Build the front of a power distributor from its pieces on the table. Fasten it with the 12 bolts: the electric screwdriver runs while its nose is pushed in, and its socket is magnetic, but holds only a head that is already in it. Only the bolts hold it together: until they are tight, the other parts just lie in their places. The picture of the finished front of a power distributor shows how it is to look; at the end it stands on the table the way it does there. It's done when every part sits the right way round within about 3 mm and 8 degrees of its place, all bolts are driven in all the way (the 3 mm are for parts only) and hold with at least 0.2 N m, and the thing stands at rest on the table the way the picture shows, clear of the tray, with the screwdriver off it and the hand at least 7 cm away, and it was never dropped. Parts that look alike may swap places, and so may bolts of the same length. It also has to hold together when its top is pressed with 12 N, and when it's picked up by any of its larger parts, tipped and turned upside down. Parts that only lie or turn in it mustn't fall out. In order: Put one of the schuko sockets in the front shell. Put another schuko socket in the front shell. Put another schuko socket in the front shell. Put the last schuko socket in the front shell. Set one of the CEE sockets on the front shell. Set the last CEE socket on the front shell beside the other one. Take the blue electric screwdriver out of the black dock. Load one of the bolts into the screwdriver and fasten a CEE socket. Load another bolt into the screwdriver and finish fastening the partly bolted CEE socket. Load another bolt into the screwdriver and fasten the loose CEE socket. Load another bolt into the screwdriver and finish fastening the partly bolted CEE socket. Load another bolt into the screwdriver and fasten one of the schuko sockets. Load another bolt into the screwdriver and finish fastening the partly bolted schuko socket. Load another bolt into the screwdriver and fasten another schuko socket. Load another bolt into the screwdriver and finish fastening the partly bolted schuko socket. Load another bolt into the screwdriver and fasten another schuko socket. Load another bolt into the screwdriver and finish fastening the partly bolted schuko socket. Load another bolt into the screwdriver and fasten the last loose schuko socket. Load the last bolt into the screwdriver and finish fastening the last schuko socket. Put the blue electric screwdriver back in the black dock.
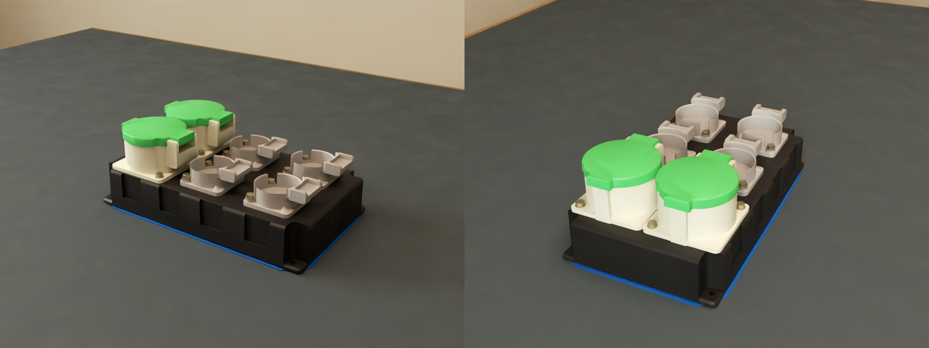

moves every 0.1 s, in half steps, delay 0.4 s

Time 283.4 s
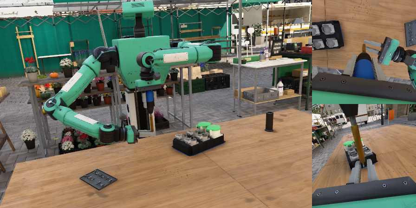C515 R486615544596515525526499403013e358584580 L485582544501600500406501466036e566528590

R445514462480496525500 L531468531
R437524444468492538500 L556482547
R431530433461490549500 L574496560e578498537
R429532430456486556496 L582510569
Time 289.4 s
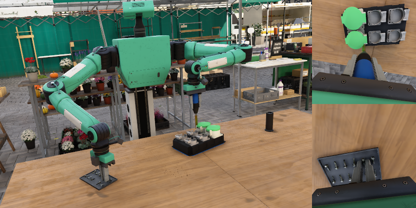C515 R433646496500600500574500433008e370559557 L544601592503600500406503466036e621537641

hold
hold
hold
hold
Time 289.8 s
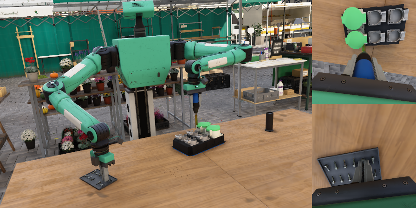C515 R434646496500600500574500433003e370559557 L544600593502600500406502466036e621537642

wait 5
L501502502
L501508502
L501510502
L499508503
L499510503
hold
hold
hold
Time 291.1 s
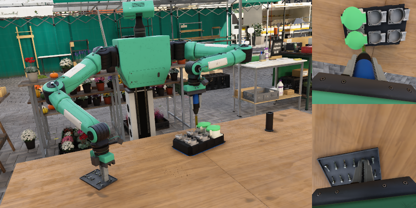C515 R434646496500600500574500433003e370559557 L544602593502600500406502466036e621538642

L501506502
L501508502
hold
L501508502
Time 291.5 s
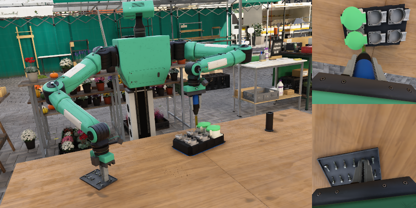C515 R434646496501600500574499433003e370559557 L544603592502600499406502466036e621538642

L499506503
hold
L500508504
hold
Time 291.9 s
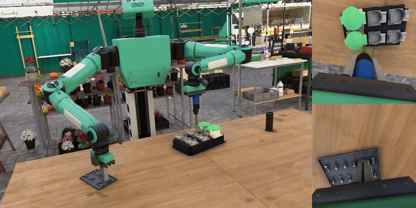C515 R434646496501600500574499433003e370559557 L544603592503600499406502466036e621538642

L501506506
L501508506
hold
L499508507
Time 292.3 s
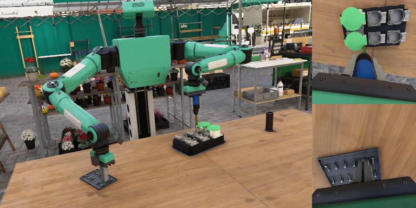C515 R434646496501600500574499433003e370559557 L544603592502600499406502466036e621539642

L500508509
hold
hold
hold
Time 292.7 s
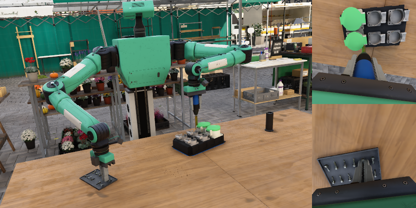C515 R434646496501600500574499433003e370559557 L544603592502600498406502466036e621539642

hold
L500510504
hold
L500508504
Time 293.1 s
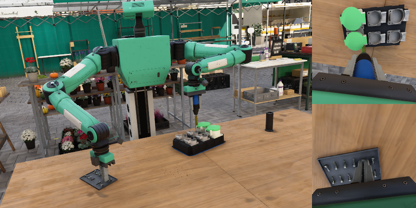C515 R434646496501600500574499433003e370559557 L544603592502600498406501466036e621539642

hold
hold
L499508503
hold
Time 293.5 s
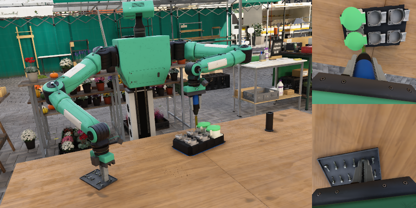C515 R434646496501600500574499433003e370559557 L544603592503600498406502466036e621539642

hold
hold
hold
hold
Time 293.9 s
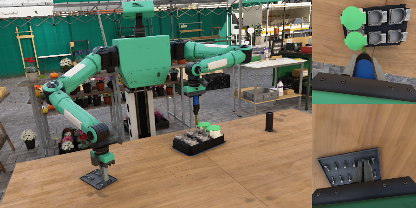C515 R434646496501600500574499433003e370559557 L544603593503600499406502466036e621539642

hold
L499508503
hold
hold
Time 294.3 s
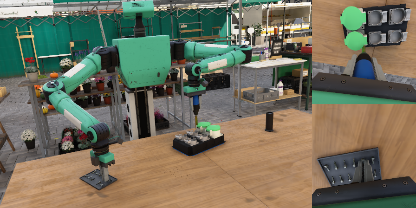C515 R434646496501600500574499433003e370559557 L544604592503600500406502466036e621539642

L499508503
hold
hold
L499508503
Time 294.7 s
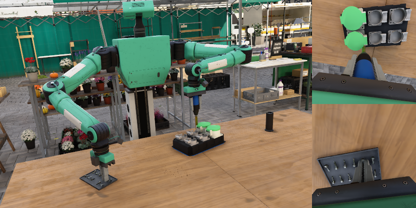C515 R434646496501600500574499433003e370559557 L544604592503600500406502466036e621539642

hold
hold
L499508503
hold
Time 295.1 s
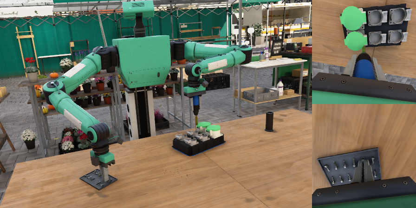C515 R434646496501600500574499433003e370559557 L544604592503600500406502466036e621539642

L499508503
hold
L499508503
hold
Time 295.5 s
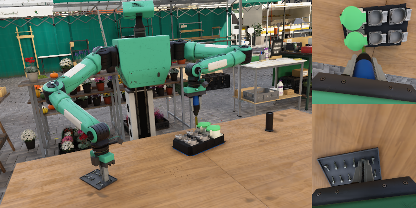C515 R434646496501600500574499433003e370559557 L544604592503600500406502466036e621539642

hold
hold
hold
hold
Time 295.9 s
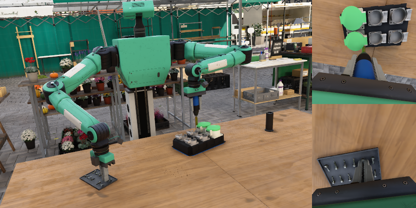C515 R434646496501600500574499433003e370559557 L544605592503600500406502466036e621539642

Le460724547
hold
L503512505
L506508503
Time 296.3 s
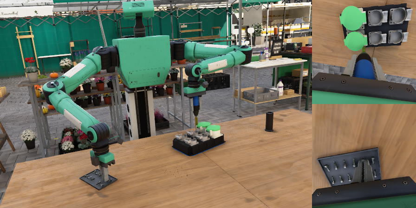C515 R434646496501600500574499433003e370559557 L544605592503600500406502466036e621539642

hold
hold
hold
hold
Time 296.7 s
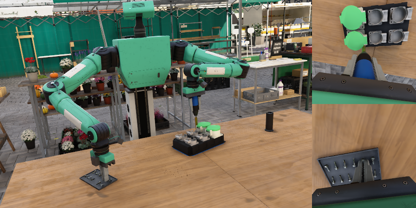C515 R434646496500600500574500433003e370559557 L544605593504600501406504465036e616564645

hold
hold
Le496514505
hold
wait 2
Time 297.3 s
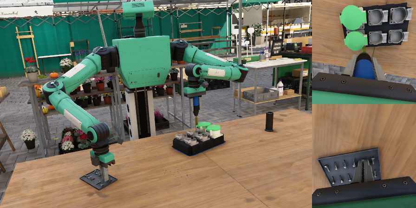C515 R434646496501600500574499433003e370559557 L544605593502600500406502466036e616567647

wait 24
R498494501 L498502501
R498480501 L498488501e508478493
R506466506501502497500 L499472503e514456488
R523456521503506489500 L499458503e515444485
R541456541508510477500 L494446501e509446479
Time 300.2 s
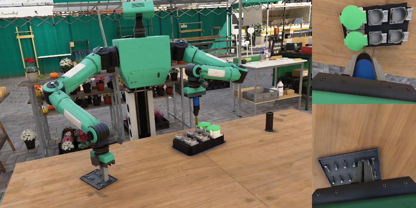C515 R434646496501600500574499433003e370559557 L544605593502600500406502466036e615568648

R562462559513516461500 L486440496e503444469
R575472570518520449500 L475442484e492446452
R582474574523524442500 L454448462e475450427
R583472571528524439500 L434460447e459452409
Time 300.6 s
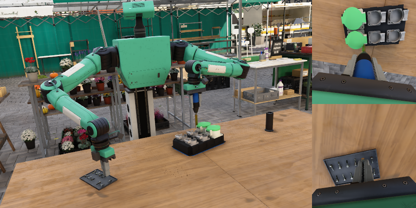C515 R437640499506600501572497431003e367557558 L544599592502600500406502466036e618561646

R580472570531522437500 L423468440501502502500
R577470569534522438500 L422474438e438480413
R577468569535520439500 L423474440e438462418
R580464570536518441500 L425474439e438454425
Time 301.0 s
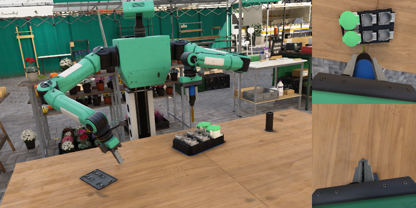C515 R452633513541591511557484420003e360559563 L537588587502600500406502466036e616550636

R579464573538514440500 L427474438
R576462572538512445500 L427476438499500503500
R571466570535508451500 L428478439
R560462558527506462500 L427474438
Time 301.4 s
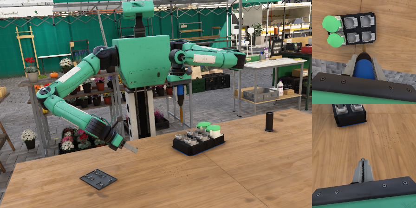C515 R468627527576561521538484409003e356568570 L521583574502600501406502466036e604543617

R537464539515504478500 L427474438e421480448
R518470520506502490500 L428478437
R507480508 L433480441498500501500
L443486451
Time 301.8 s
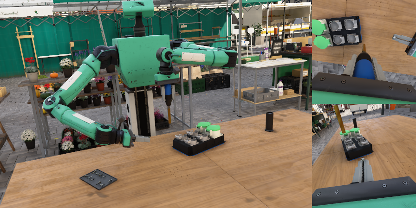C515 R483620541594523525527497404003e358581579 L505579560501600501406501466036e589538603

L462496468
L481506486
L495510496
L501508502
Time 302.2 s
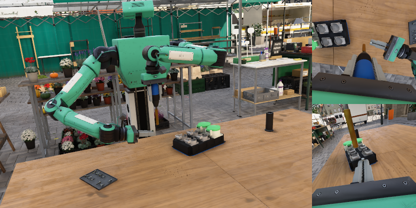C515 R486615544596515525525500403003e358586581 L490575547501600501406501467036e572535593

hold
hold
L501498502
hold
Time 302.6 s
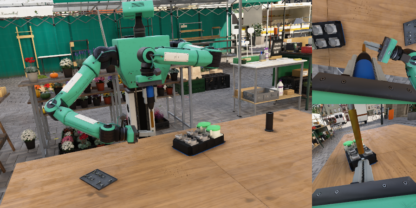C515 R486615544596515525525500403003e359586581 L486577544500600500406501466036e565535591

hold
hold
hold
hold
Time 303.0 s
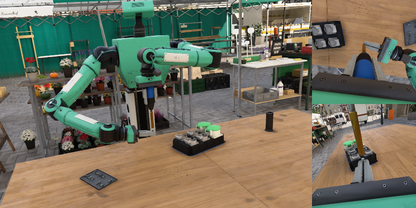C515 R486615544596515525525500403003e359586581 L486577544500600500406501466036e565535591

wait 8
L502498504
L502504504
L501508502
L501510502
L499510503
L500508504
L502506504
L502508504
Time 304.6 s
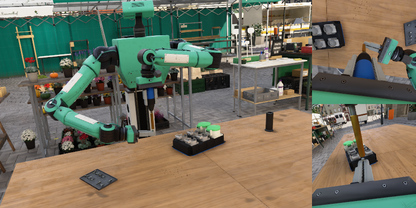C515 R486615544596515525525500403003e359586581 L486579544500600500406500466036e565536591

L501508502
L501506502
hold
L499502503498500501500
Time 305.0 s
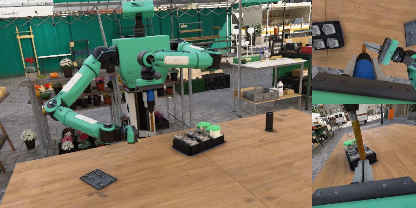C515 R486616544596516525525500403003e359586581 L486581544500600500406500467036e565537591

hold
L499502503
hold
L501504502
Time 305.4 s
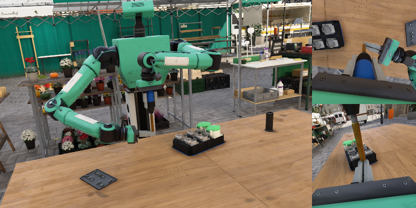C515 R486616544596516525525500403002e359586581 L486582543500600501406501467036e565538591

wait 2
L502500504
Le502496499
Re503500494
L501500502
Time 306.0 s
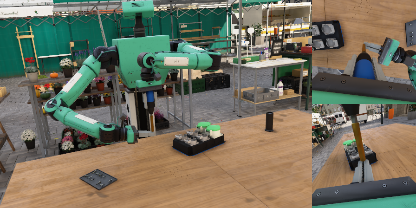C515 R486616544596516525525500403003e358586581 L486582543500600501406501467036e565538591

hold
hold
hold
hold
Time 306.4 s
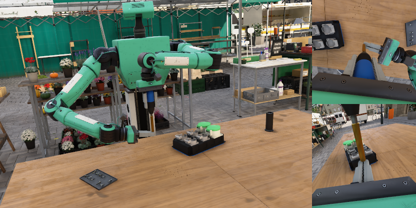C515 R486616544596516525525500403002e358586581 L486582544500600501406500467036e565537591

hold
hold
hold
hold
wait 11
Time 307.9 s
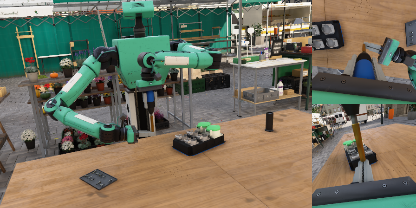C515 R486615544596516525525500403002e358585580 L486582543500600501406500467036e565537591

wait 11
R502496504499500498514
R502496504499500498511
hold
hold
R494498501 L501488502
R479496495 L501474502
R464500484497498506500 L505456504
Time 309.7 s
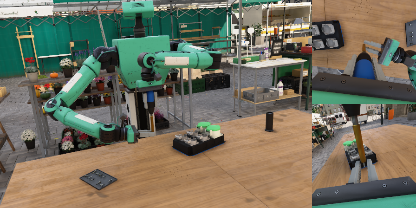C515 R487615544596515525525499403013e358585581 L486583543500600501406500467036e565537591

R450510464486498519500 L512440509
R444520444474494535500 L525428516
R438528429465492549500 L540418523e535452513
R437532423460488556496e503426448 L553412530e548430521
